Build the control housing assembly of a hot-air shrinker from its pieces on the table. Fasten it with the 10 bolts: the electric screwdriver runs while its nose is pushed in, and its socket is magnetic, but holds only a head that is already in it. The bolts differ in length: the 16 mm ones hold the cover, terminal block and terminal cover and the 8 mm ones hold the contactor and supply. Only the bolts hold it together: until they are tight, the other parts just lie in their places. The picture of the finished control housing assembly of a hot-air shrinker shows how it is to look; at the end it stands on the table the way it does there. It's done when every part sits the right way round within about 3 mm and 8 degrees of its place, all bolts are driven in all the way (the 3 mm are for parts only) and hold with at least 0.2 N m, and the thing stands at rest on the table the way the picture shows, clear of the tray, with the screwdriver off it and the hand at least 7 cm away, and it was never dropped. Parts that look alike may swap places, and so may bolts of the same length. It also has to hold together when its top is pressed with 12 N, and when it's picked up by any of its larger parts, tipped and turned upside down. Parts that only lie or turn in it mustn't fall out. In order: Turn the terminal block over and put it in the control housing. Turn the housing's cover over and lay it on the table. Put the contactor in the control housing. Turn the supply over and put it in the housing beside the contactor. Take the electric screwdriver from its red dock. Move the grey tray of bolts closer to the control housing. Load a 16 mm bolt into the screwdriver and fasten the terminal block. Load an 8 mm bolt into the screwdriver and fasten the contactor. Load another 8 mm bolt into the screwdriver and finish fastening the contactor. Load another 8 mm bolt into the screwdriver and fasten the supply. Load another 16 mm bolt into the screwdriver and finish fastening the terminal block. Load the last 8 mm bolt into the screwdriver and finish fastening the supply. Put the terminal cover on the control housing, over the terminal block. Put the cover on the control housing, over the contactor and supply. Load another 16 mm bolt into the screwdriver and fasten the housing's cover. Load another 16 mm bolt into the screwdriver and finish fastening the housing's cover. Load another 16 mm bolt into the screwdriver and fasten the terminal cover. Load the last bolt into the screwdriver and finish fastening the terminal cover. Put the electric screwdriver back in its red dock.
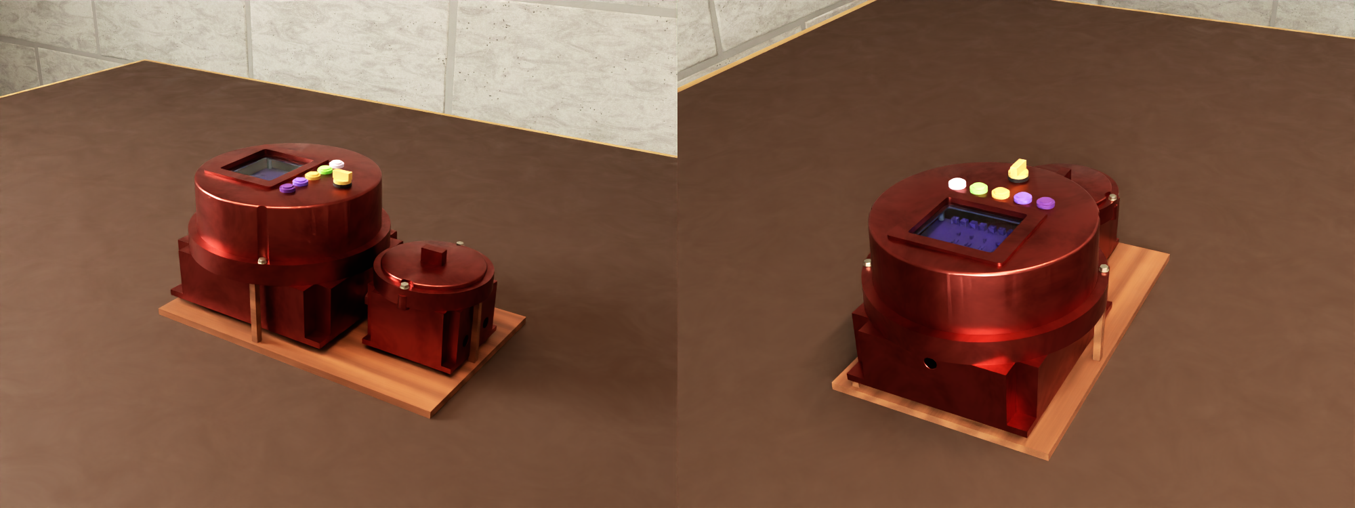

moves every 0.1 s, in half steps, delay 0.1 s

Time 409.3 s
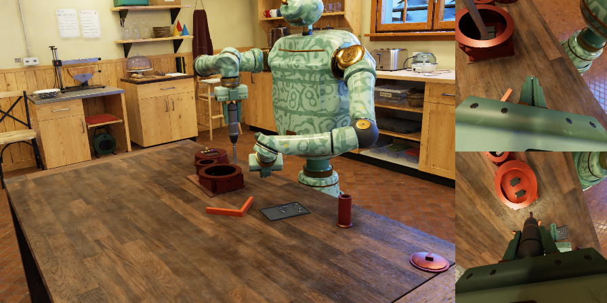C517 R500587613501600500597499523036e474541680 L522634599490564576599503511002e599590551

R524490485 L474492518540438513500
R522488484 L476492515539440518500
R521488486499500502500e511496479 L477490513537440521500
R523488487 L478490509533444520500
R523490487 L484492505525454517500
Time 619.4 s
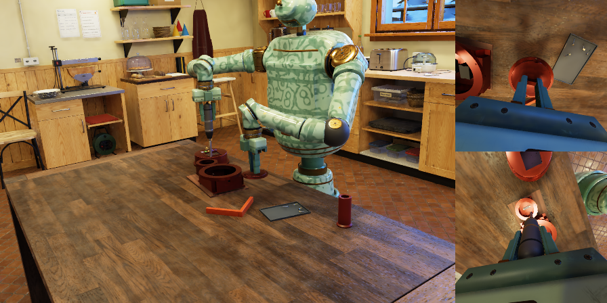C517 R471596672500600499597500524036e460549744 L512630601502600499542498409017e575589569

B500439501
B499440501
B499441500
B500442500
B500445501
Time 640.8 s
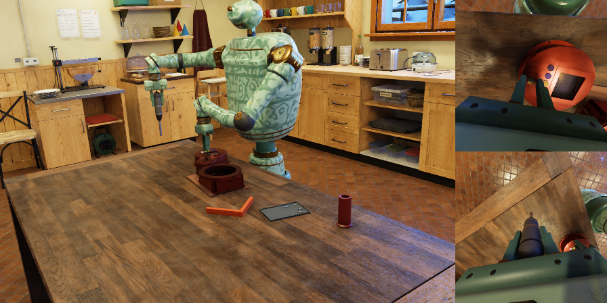C517 R407596771500600500597500524036e433546839 L467646729501600500537500407021e512600674

L501504498
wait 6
L500500500
hold
hold
hold
L502500501500500500479
hold
hold
hold
hold
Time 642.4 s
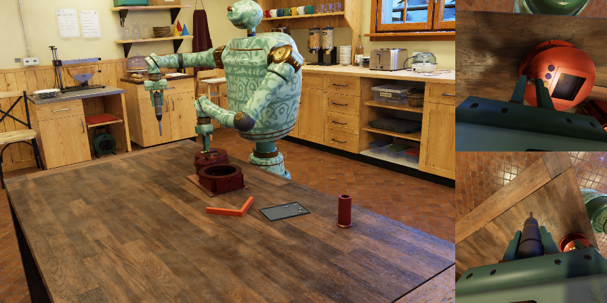C517 R407596771500600500597500524036e433546839 L467646729501600500537500407015e512600674

L500500500
hold
L500496500
L500488500
L502476501
L502466501
L502462501
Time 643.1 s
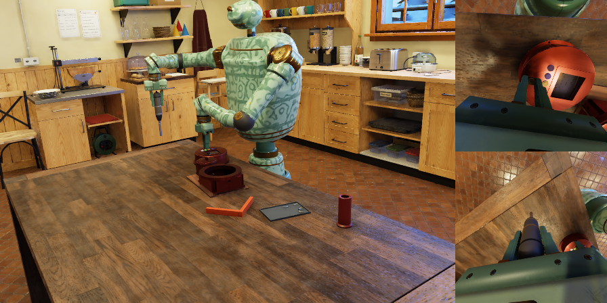C517 R407596771500600500597500524036e433546839 L467642729501600501537501407015e511599673

L500468500
L500480500
hold
hold
hold
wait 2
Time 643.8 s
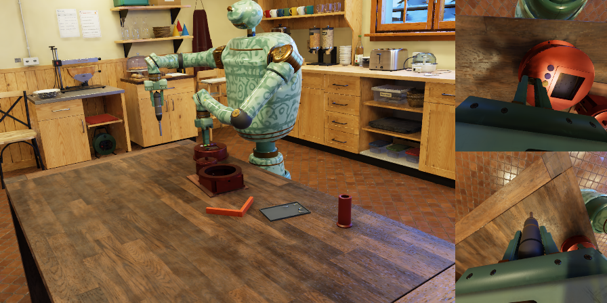C517 R407596771500600500597500524036e433546839 L467638729500600501537501407015e509597672

hold
hold
L503496500496500499500
hold
L500496500
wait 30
L503490500
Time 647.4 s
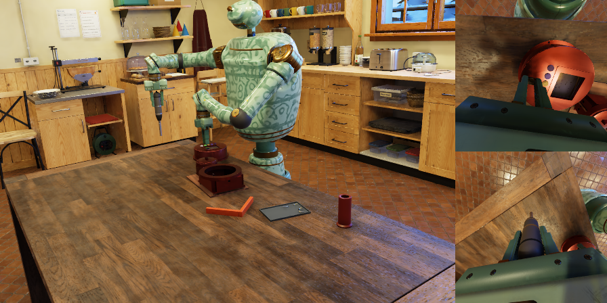C517 R407596771500600500597500524036e433546839 L467638729501600500537499407015e509597672

L503478500
L503456500
L503432500e470464484
L503420490e462442468
L504418475e460420448
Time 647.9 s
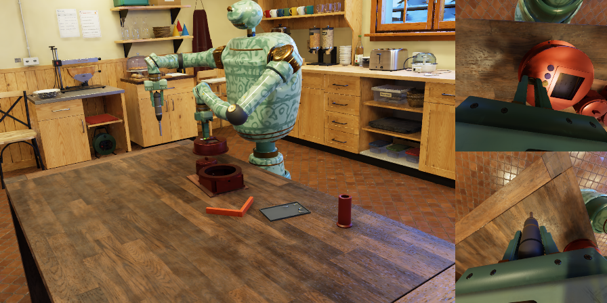C517 R407596771500600500597500524036e433546839 L467625728500600500537500407015e502589668

L507440452
L510468432498498499500
L513488421
L511494417
L511494417497498498500
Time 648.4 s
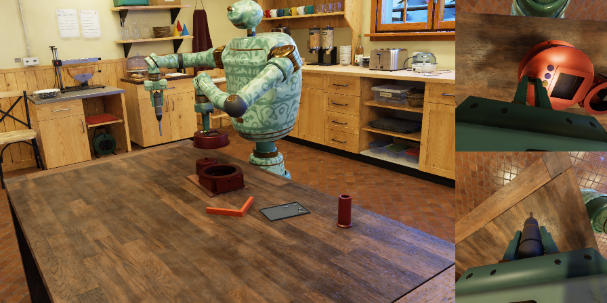C517 R407596771500600500597500524036e433546839 L469617711500600500538500407015e505580651

L513492419e543500445
L513492419
L513494419
L513494416497498500500
L513494419
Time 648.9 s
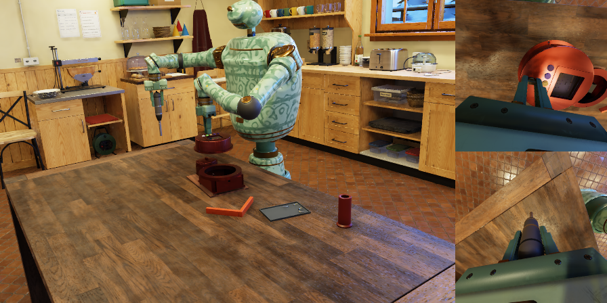C517 R407596771500600500597500524036e433546839 L472616689500600500539500408015e519580637

L515494420497498498500
L516492418497498498500e551498464
L513494416
L511496417496498499500
L511496417
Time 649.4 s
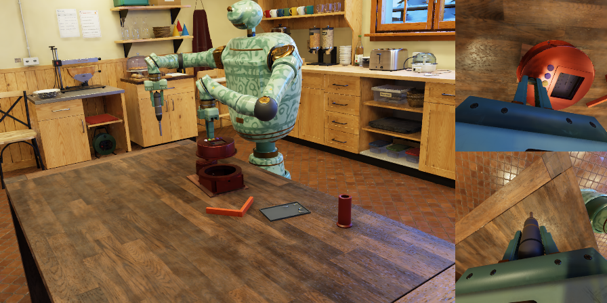C517 R407596771500600500597500524036e433546839 L475616667501600500540499408015e533580628

L513496416494498498500
L512500423
L509504433e536506493
L507510455
L505516484497498498500
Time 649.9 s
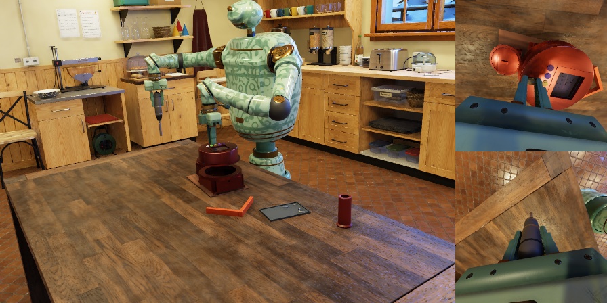C517 R407596771500600500597500524036e433546839 L478618649501600499541498409015e543580624

L503518500
L502514504
L502506501
L502500501
L502496501497500500500
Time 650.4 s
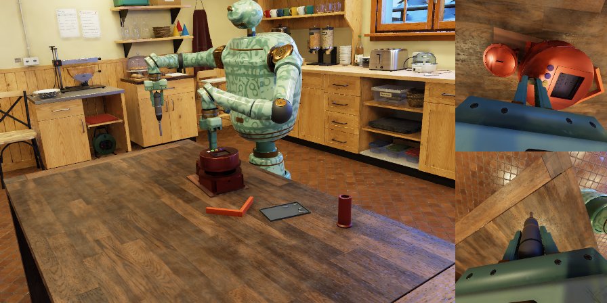C517 R407596771500600500597500524036e433546839 L478621649502600498541497409015e544582626

hold
L503496500
hold
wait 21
L501500498
L501506498
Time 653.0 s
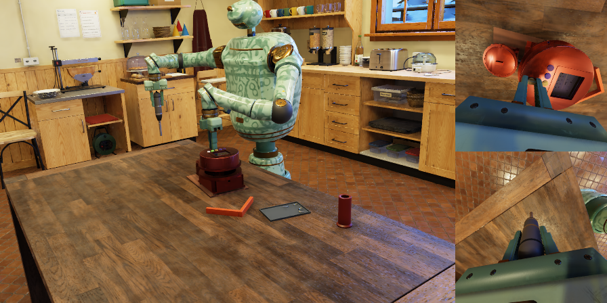C517 R407596771500600500597500524036e433546839 L478622649501600498541497409015e544583626

L501510498
L501510498
L503508500
L503508500497498498500
L503506500
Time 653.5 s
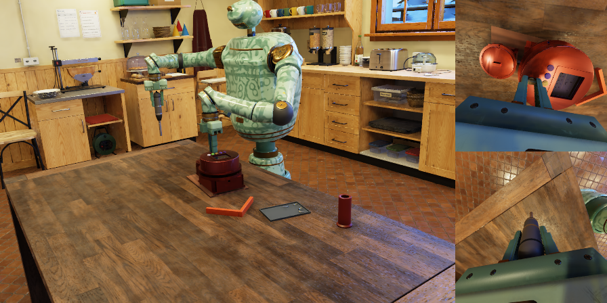C517 R407596771500600500597500524036e433546839 L478625648502600498542497409015e545585627

L503504500
L502502501
L502500501
hold
L500500500
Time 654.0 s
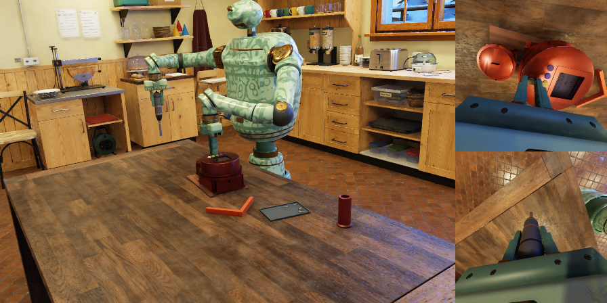C517 R407596771500600500597500524036e433546839 L478627648502600497542497409015e545586628

hold
L503500500
hold
L503498500
hold
L503498500
hold
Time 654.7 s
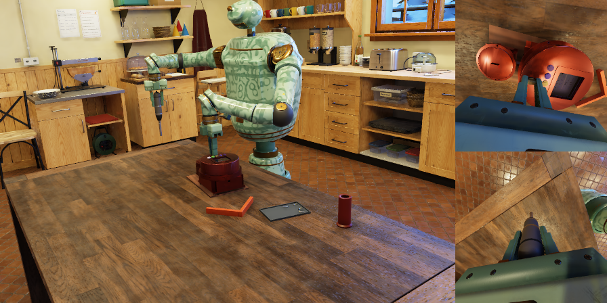C517 R407596771500600500597500524036e433546839 L478628648502600497542496409015e545586628

hold
hold
L503498500
hold
L503502500502500501515
L503502500502500501505
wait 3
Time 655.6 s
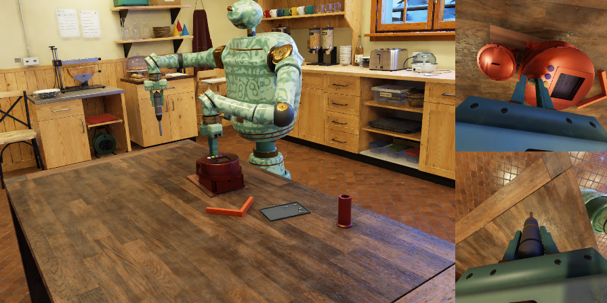C517 R407596771500600500597500524036e433546839 L478628649501600498542498409020e545587628

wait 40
L503498500
L501488498
L501476498
L501464498
L508458503500500500480e495476483
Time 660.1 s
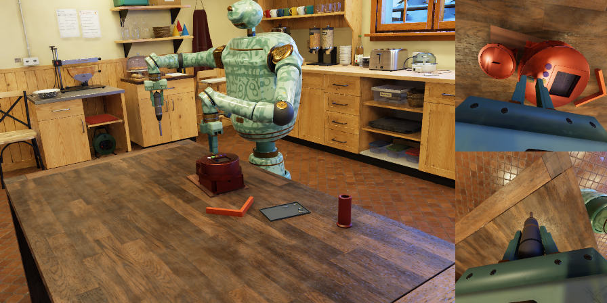C517 R407596771500600500597500524036e433546839 L478623648501600498542497409020e545583626

L527466511503498500500
L546478519504496501500
L560488521504494501500
L561494523503492500500
L543496516e532496495
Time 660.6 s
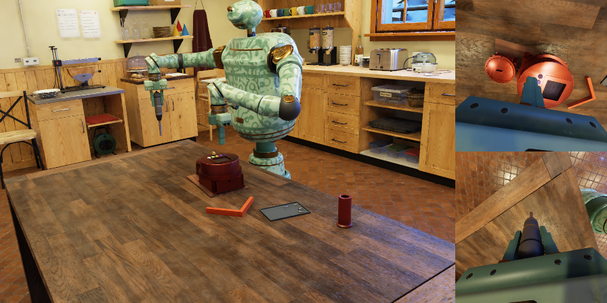C517 R407596771500600500597500524036e433546839 L490618653500600500546500411000e553579621

L525498510
R500498500 L510498503500498500500
hold
L502500501
hold
hold
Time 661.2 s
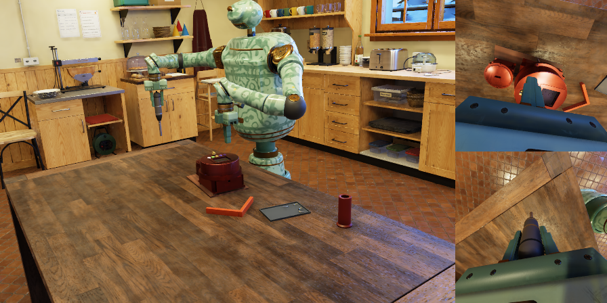C517 R407596771500600500597500524036e433546839 L493618654501600500547499412000e556578621

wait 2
B500502500
B500507500
B500515500
L502500497 B500523500
B501531500
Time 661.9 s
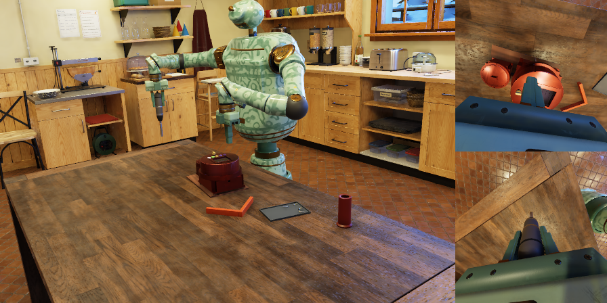C517 R410596767500600500597500524036e436546834 L496617649501600500547499412000e559578616

B501539500
B501546499
B501551499
B501556500
B501558500
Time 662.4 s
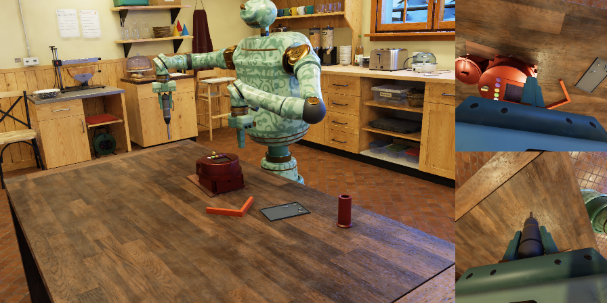C517 R424596745500600500597500524036e450546813 L509617628501600500547499412000e572578595

B501561500
B501561500
B501560500
B501558499
B501555499
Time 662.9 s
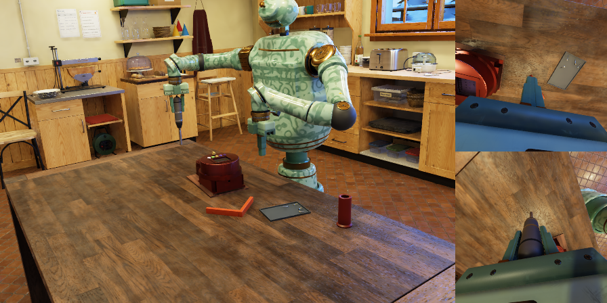C517 R441596718500600500597500524036e467546785 L527618600501600500547500412000e589579568

B501552500
B501545500
B501539500
B500532500
B500523500
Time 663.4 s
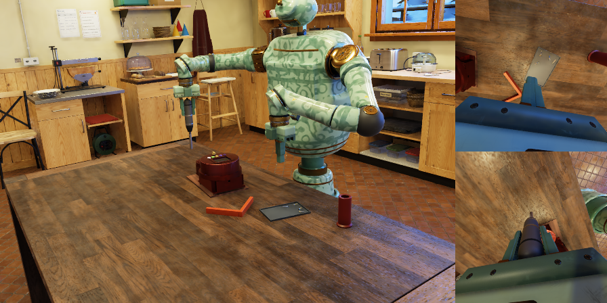C517 R453596698500600500597500524036e479546766 L539618580501600500547500412000e601579548

B500515500
B500507500
hold
hold
hold
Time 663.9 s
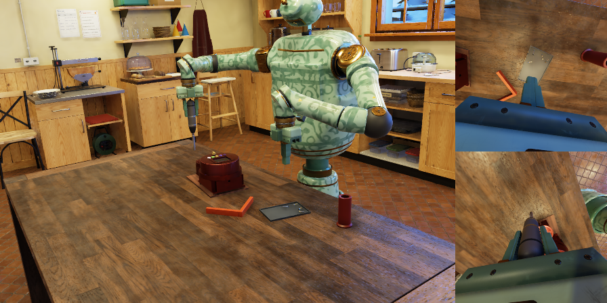C517 R455596695500600500597500524036e482546762 L541618577501600500547499412000e603579544

hold
hold
hold
hold
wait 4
L502506501
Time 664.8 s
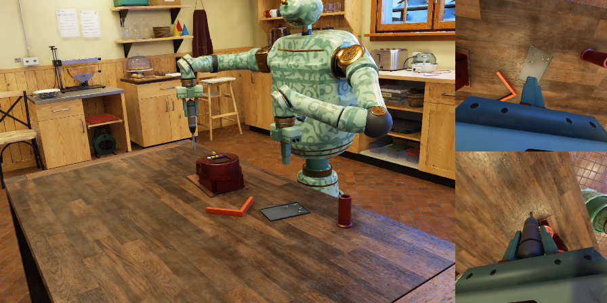C517 R455596695500600500597500524036e482546762 L541618577501600500547499412000e603578544

L502518501
L503538500
L503560500
L503580500502500501500e526554535
L503588500
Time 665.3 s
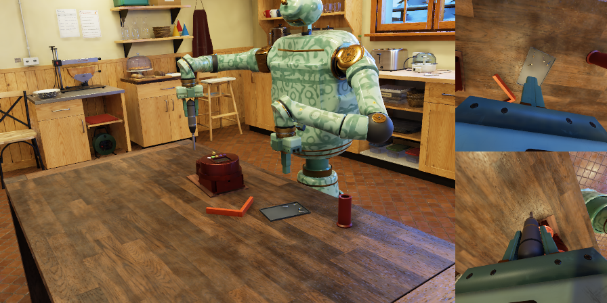C517 R455596695500600500597500524036e482546762 L541630577501600501547500412000e607587549

L504586498
L501576498
L501556498
L502534501499502502500
L502520501
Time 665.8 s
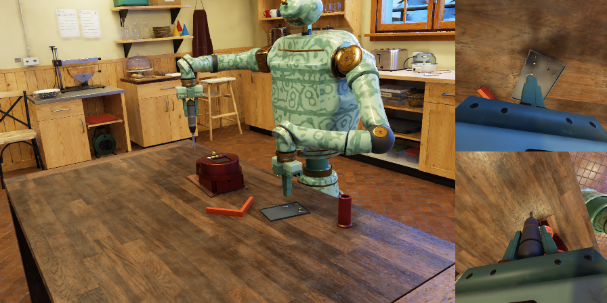C517 R455596695500600500597500524036e482546762 L541648577501600501547500412000e611595556

L502516501
L500510500
hold
hold
hold
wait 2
